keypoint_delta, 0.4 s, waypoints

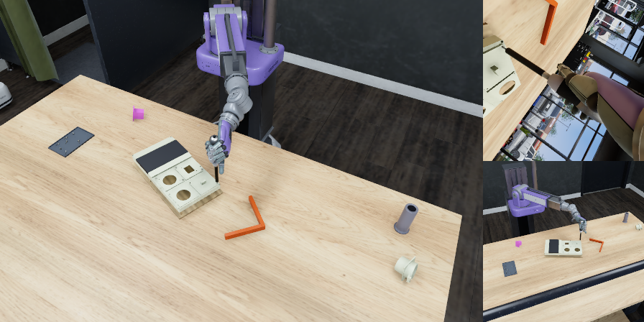R -118 830 836, -87 27 -41, 46 14 -88, 0, tips 66 96 79, 21 44 85, 5 35 81, -11 33 77, -28 41 74. Base. Camera 1021, 1 71 71, 100 -1 0

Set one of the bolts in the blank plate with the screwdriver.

R500501499499502501499502501t499499502i500498495m500500495r500499496l500500499 B500500500
